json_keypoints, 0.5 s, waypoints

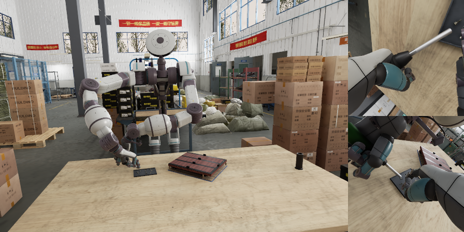R 595 -279 46, 0 0 -100, -50 87 0, 0, tips 44 95 117, 40 137 150, 8 50 80. L 480 -389 64, 43 -73 -54, 77 -1 64, 0, tips 47 -76 128, 30 -49 82, 8 -49 81. Base. Camera 1887 -155 630, -97 13 -19, 14 99 -3
{"right": {"points": [594.9, -279.7, 165.8, 599.7, -288.2, 45.7, 589.8, -270.8, 45.8], "thumb": [44.3, 95.4, 117.1], "index": [39.8, 136.6, 149.6], "middle": [7.7, 49.9, 80.3]}, "left": {"points": [428.1, -302.1, 129.0, 487.3, -389.3, 70.7, 471.9, -389.0, 58.0], "thumb": [47.3, -75.8, 128.4], "index": [29.6, -49.4, 82.0], "middle": [7.7, -49.4, 81.1]}, "base": [0.0, 0.0, 0.000]}

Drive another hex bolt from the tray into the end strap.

{"right": {"points": [595.0, -279.5, 165.6, 599.6, -288.1, 45.6, 589.6, -270.7, 45.7], "thumb": [44.4, 95.5, 116.7], "middle": [7.8, 50.1, 80.2]}, "left": {"points": [427.4, -301.3, 121.0, 486.5, -387.7, 61.5, 471.0, -387.2, 48.8], "thumb": [46.2, -79.6, 125.9], "index": [31.3, -57.4, 71.2], "middle": [8.0, -57.4, 73.1]}, "base": [0.1, 0.0, 0.000]}
